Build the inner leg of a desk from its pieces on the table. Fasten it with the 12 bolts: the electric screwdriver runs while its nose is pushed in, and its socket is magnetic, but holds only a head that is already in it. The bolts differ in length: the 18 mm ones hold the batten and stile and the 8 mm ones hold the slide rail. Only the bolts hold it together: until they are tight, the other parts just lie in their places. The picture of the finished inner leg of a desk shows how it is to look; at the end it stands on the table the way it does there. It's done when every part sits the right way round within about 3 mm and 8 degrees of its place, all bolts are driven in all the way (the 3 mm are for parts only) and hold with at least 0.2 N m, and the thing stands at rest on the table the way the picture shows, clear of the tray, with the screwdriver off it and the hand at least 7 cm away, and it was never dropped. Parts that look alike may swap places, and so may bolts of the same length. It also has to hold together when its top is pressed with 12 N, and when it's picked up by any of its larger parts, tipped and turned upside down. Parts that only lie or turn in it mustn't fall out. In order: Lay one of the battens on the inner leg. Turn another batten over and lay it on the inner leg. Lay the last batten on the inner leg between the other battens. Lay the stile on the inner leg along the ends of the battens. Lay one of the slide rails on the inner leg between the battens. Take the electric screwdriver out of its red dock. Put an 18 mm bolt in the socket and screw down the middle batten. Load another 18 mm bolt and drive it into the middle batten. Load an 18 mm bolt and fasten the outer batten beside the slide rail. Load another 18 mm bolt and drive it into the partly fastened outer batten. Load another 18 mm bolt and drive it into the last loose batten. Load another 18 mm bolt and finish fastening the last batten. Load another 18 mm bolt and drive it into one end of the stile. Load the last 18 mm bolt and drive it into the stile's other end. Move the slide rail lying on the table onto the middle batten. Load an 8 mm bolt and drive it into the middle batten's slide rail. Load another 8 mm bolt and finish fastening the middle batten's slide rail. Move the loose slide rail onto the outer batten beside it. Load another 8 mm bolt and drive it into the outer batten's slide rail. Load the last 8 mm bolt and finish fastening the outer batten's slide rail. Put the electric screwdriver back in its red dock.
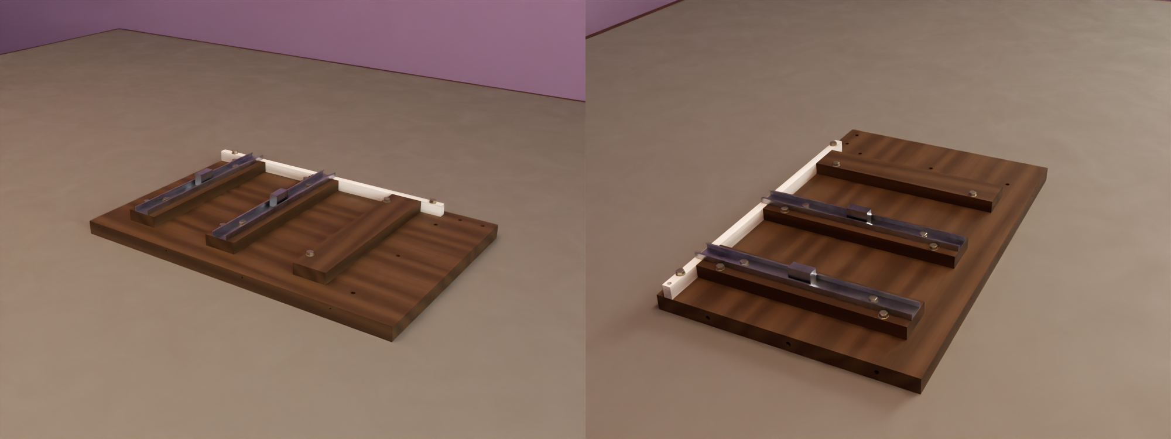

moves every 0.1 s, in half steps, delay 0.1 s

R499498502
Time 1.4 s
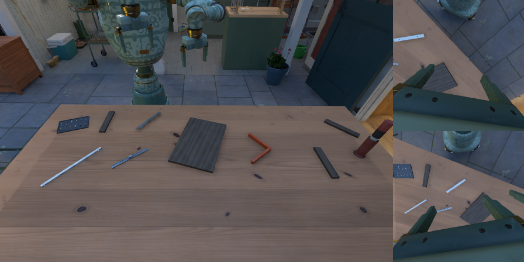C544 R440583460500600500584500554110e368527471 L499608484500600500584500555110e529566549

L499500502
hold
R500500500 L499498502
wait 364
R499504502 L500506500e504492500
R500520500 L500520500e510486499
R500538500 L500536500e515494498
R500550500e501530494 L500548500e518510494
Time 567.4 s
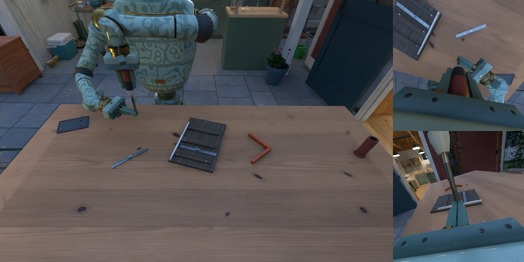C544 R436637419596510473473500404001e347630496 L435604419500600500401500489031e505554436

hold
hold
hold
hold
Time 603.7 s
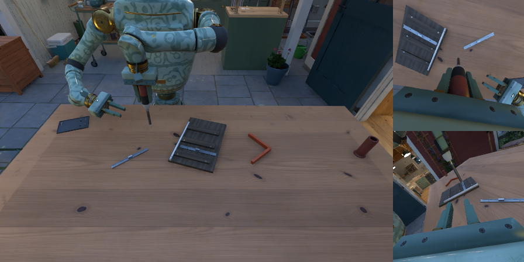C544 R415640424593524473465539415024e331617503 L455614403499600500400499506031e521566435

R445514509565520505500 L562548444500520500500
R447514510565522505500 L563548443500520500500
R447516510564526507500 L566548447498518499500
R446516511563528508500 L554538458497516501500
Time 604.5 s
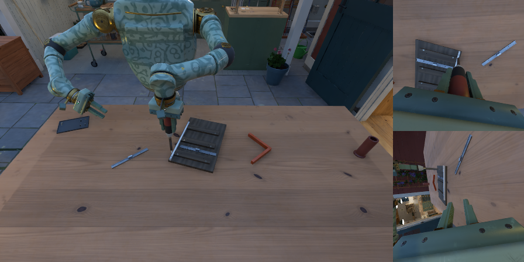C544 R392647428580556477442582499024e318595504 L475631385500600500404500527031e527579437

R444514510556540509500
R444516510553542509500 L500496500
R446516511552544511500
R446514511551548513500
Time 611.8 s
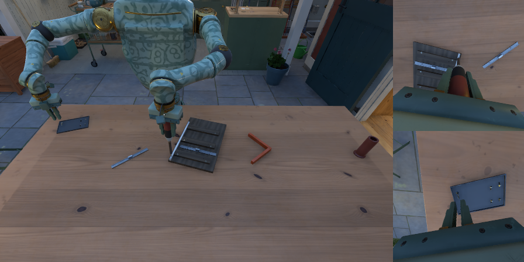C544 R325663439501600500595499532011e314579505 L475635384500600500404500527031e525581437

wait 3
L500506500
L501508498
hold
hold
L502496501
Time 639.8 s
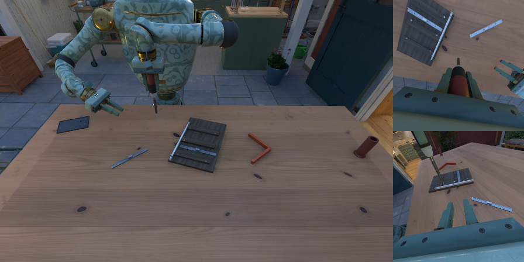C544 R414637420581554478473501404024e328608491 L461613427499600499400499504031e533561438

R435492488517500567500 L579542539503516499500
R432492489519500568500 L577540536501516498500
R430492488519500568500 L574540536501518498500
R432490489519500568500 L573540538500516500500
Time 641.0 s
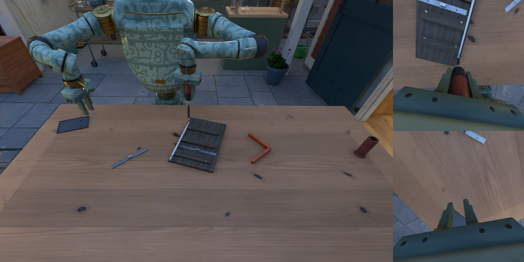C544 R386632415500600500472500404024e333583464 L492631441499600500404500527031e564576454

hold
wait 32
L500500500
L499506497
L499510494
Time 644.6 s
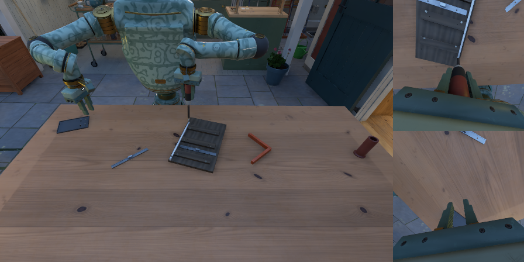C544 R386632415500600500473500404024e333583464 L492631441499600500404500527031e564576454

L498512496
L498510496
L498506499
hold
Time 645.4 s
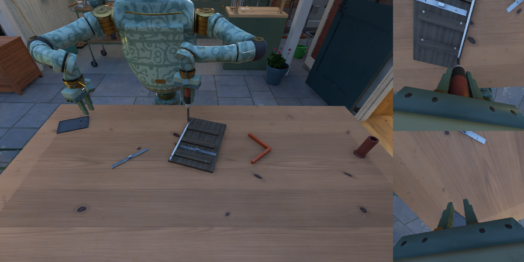C544 R386632415500600500473500404024e333583464 L492635440499600500404500527031e563578454

L501506503
L500506500
hold
hold
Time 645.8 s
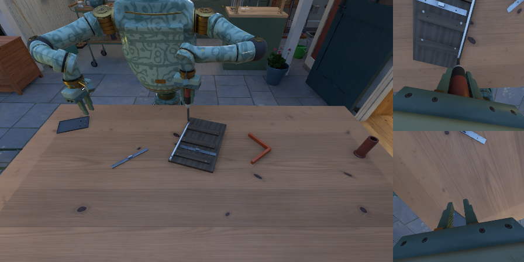C544 R386632415500600500473500404024e333583464 L492635439499600500404500527031e563579454

hold
hold
hold
L501504503
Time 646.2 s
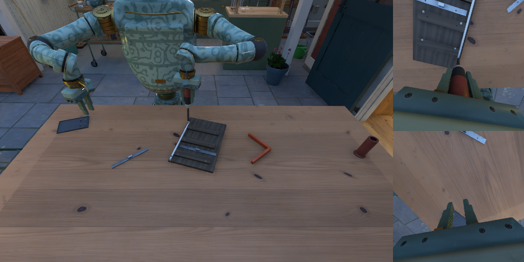C544 R386632415500600500473500404024e333583464 L492635439499600499404500527031e563579454

L502504504
L501506506
L502506504
hold
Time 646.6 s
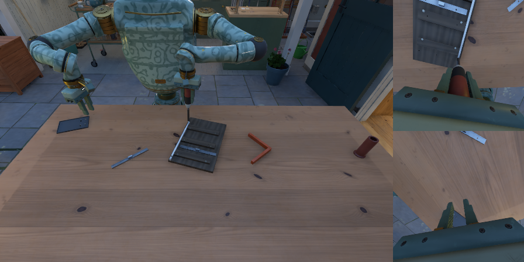C544 R386632415500600500473500404024e333583464 L492636440500600499404500527031e563579454

hold
L499496502
hold
L500498500
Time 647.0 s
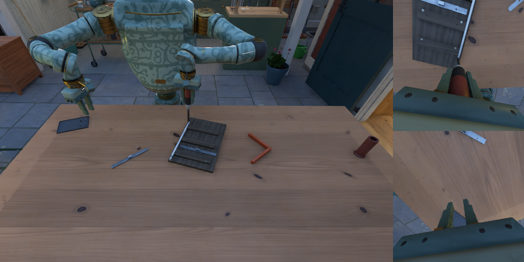C544 R386632415500600500473500404024e333583464 L492636440499600499404500527031e563579454

L503498499
hold
L501498503
hold
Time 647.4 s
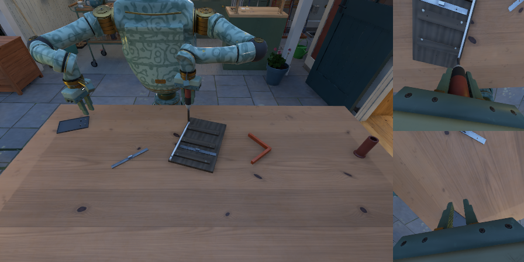C544 R386632415500600500473500404024e333583464 L492636440499600500404499527031e563579455

hold
hold
hold
hold
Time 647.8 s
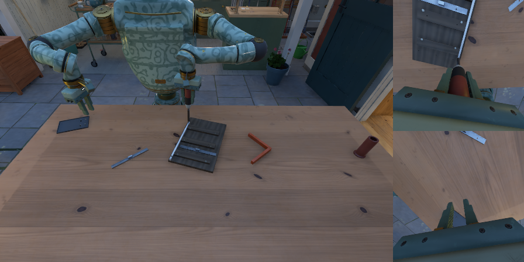C544 R386632415500600500473500404024e333583464 L492636440499600500404499527031e563579455

hold
L500500500
L499502502
L499504502
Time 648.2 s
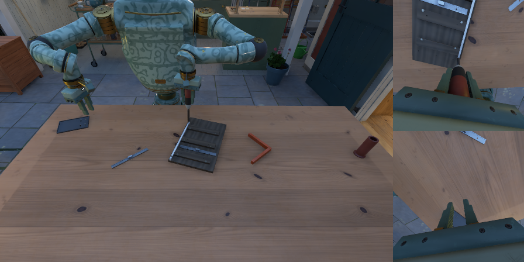C544 R386632415500600500473500404024e333583464 L492636440499600500404499527031e563580455

L499504502
L500504500
L500504500
hold
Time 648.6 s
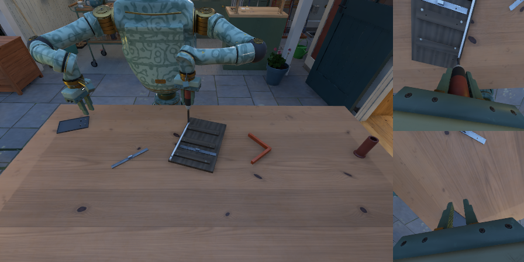C544 R386632415500600500473500404024e333583464 L492637440499600500404500527031e563580455

L499504502
hold
hold
hold
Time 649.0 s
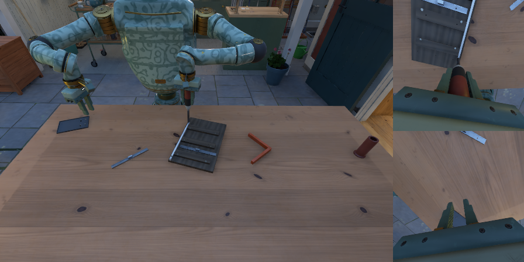C544 R386632415500600500473500404024e333583464 L492638440500600499404500527031e563580454

hold
hold
L500506500
L500508500
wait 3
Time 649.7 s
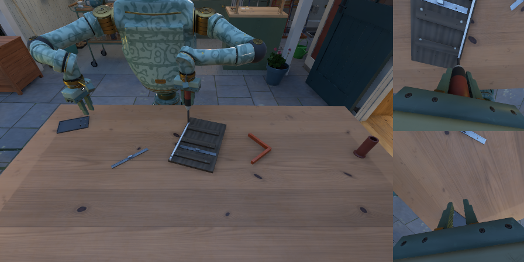C544 R386632415500600500473500404024e333583464 L492638440500600500404500527031e563581455

hold
L499506502
hold
hold
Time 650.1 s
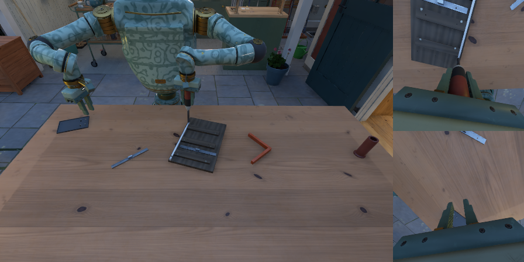C544 R386632415500600500473500404024e333583464 L492638440500600500404500527031e563581454

L500506500
hold
L500506500
L500508500
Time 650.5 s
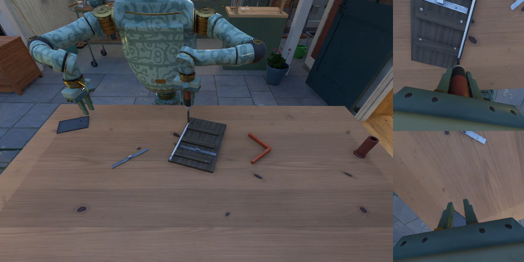C544 R386632415500600500473500404024e333583464 L492638440500600500404500527031e563581454

hold
hold
hold
L499508502
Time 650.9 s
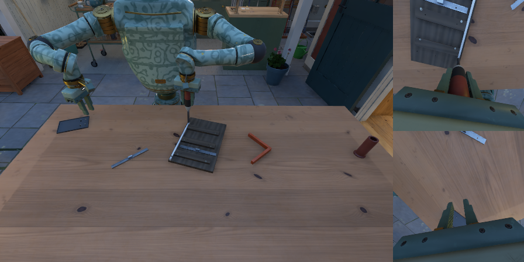C544 R386632415500600500473500404024e333583464 L492639440500600500404500527031e563581454

hold
hold
hold
L500508500
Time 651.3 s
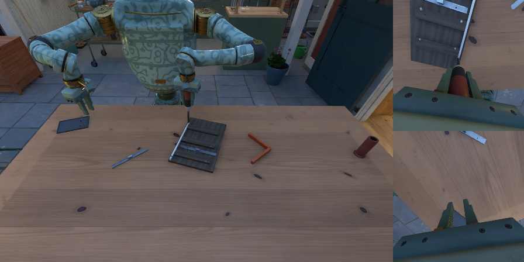C544 R386632415500600500473500404024e333583464 L492639440500600500404500527031e563581454

hold
hold
hold
hold
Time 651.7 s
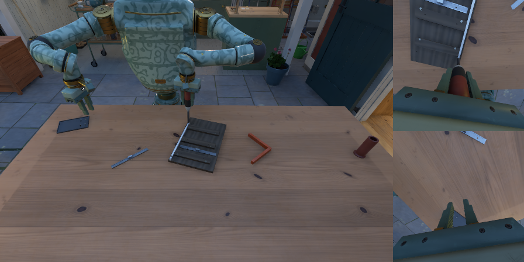C544 R386632415500600500473500404024e333583464 L492639440500600500404500527031e563581454

hold
L501508503
hold
L500508500
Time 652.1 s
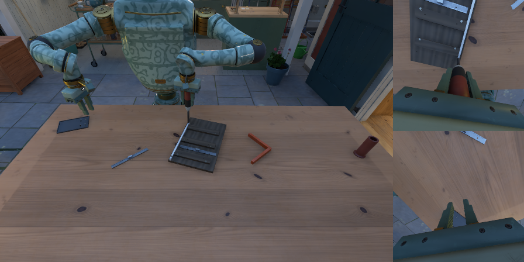C544 R386632415500600500473500404024e333583464 L492639440500600499404500527031e563582455

hold
hold
hold
hold
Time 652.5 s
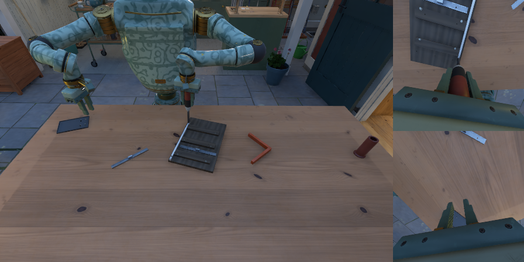C544 R386632415500600500473500404024e333583464 L492639440500600500404500527031e563582455

L499508502
hold
hold
hold
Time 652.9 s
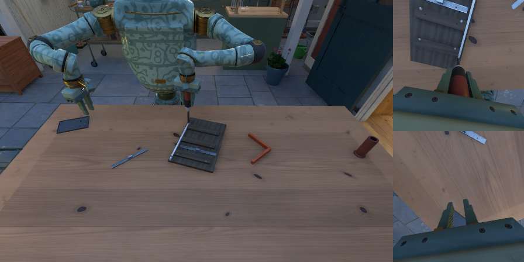C544 R386632415500600500473500404024e333583464 L492640440500600499404500527031e563582455

L500508500
hold
hold
hold
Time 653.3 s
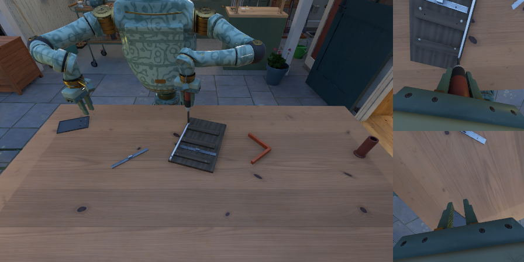C544 R386632415500600500473500404024e333583464 L492640440500600500404500527031e563582455

L500508500
hold
hold
hold
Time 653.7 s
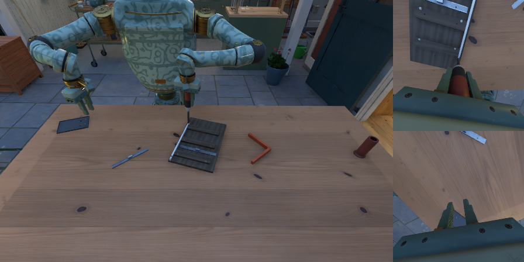C544 R386632415500600500473500404024e333583464 L492640440500600500404500527031e563582455

L499508502
hold
hold
hold
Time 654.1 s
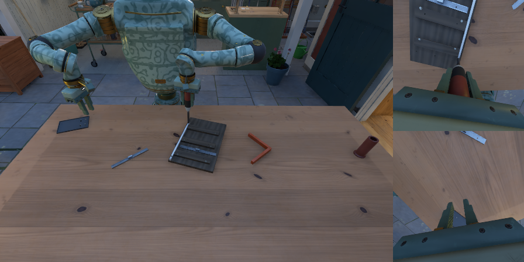C544 R386632415500600500473500404024e333583464 L492640440500600499404500527031e562582455

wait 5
L502506501
L501498503
L501494503
L501496503502496501500
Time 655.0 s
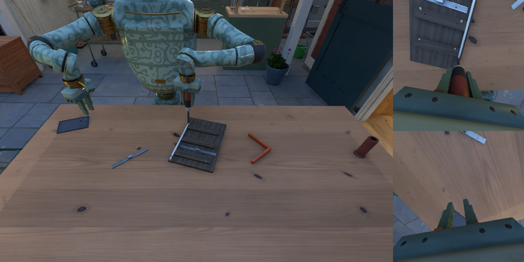C544 R386632415500600500473500404024e333583464 L492639440500600499404500527031e563581455

L501498503502494501500
L501494503500494500500
L501492503
L502490501503498499500
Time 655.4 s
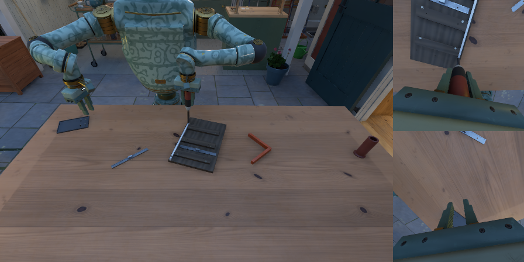C544 R386632415500600500473500404024e333583464 L492639440499600499403500523031e563581455

L502490501
L500494500
hold
hold
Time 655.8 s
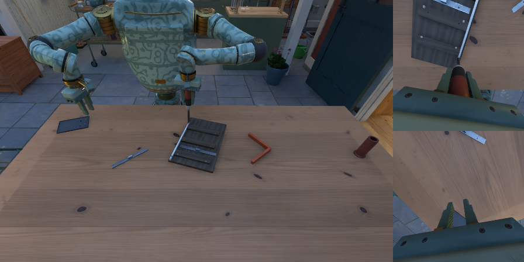C544 R386632415500600500473500404024e333583464 L492638440500600500403500523031e563580455

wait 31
L499494502
L499486502
L500472500
L503452499
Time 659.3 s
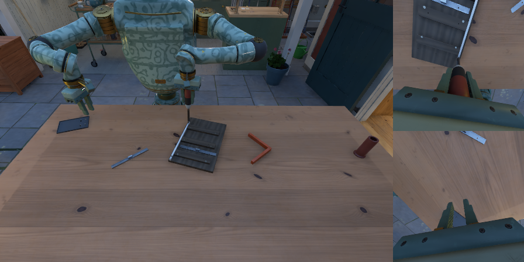C544 R386632415500600500473500404024e333583464 L492635440500600500403499523031e563578454

L503436499
L502430501
L499436502500500500500
L497452501
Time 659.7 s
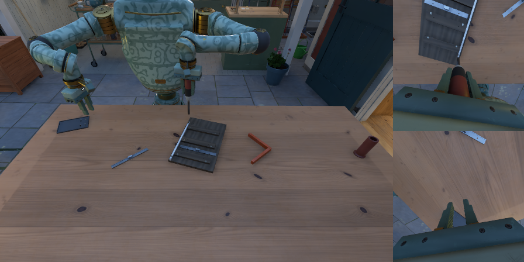C544 R386632415500600500473500404024e333583464 L492621440499600500403499523031e564569454

L497468501
hold
hold
hold
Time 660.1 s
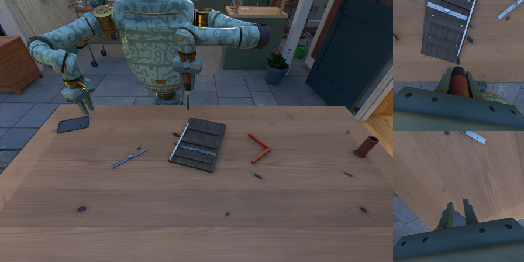C544 R386632415500600500473500404024e333583464 L492617440499600500403499523031e563566454

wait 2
B500502500
B501510500
B502523500
B503535500
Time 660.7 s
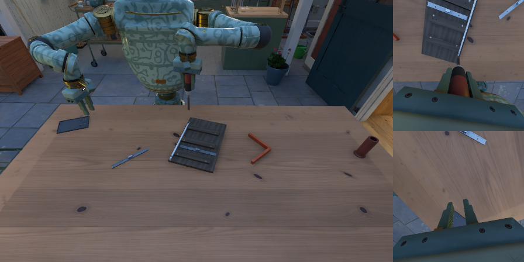C544 R388633415501600500472500404024e338583463 L494617440500600500403500523031e568566453

B503545500
B504552499
B504555499
B504554500
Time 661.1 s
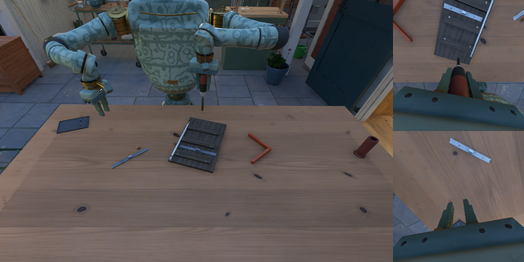C544 R409632413500600500472500404024e359583462 L515617438499600500403499523031e589566451

B504549500
B503541499
B502530500
B501517500
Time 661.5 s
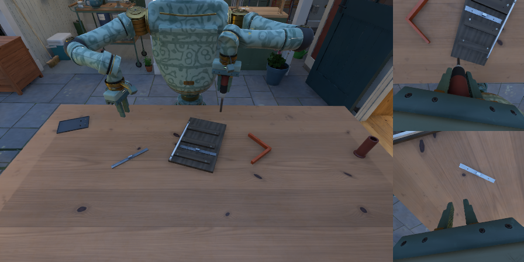C544 R429632412500600500472500404024e377583460 L535618436499600500403499523031e607566450

hold
L494496501
hold
hold
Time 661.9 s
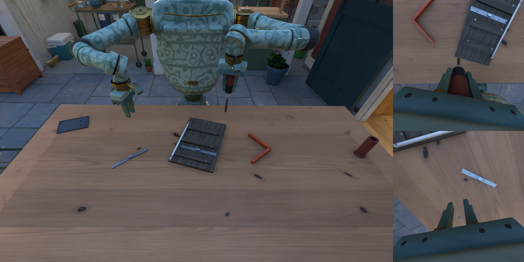C544 R431632412500600500472500404024e378583460 L537617436500600500403499523031e609566450

hold
hold
hold
hold
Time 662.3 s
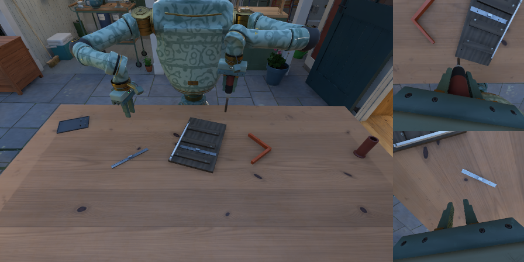C544 R431632412500600500472500404024e378583460 L537617436499600500403499523031e609566450

hold
hold
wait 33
R500500500500500500503
R499506494501492498500
